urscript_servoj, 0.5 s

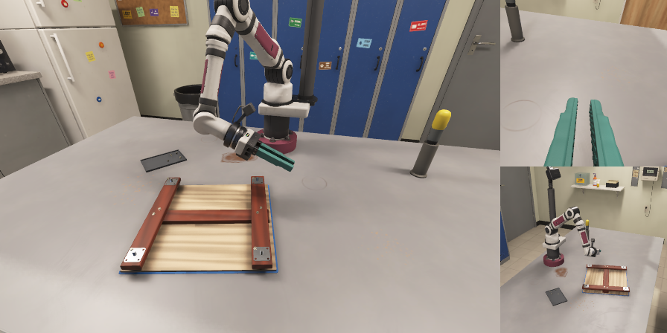R joints 19 47 111 37 89 -6, 352 100 125, -1 91 -41, 100 2 3, 14. Camera 867 158 434, -81 -26 -52, -29 96 -2
servoj([0.3323, 0.8236, 1.9303, 0.6488, 1.5557, -0.1117])
rq_move(212)

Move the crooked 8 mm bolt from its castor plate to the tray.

servoj([0.6274, 0.9373, 1.7358, 0.5068, 1.6777, -0.1085])
